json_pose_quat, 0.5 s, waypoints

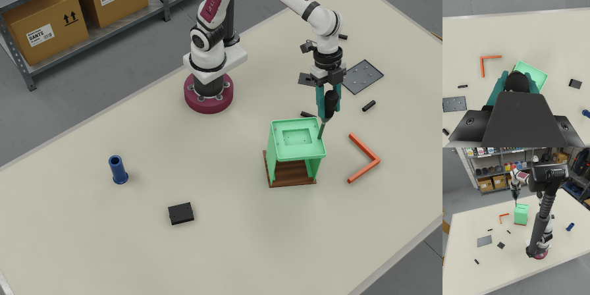R 444 64 1090, 34 -7 -94, -18 -98 1, 36. Camera 899 -643 2135, -43 33 -84, 61 79 0
{"arm": {"position": [0.444, 0.064, 1.090], "rotation": [0.020, 0.980, -0.087, 0.176], "gripper": 0.036}}

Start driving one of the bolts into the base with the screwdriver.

{"arm": {"position": [0.444, 0.066, 1.079], "rotation": [0.019, 0.980, -0.087, 0.176], "gripper": 0.000}}
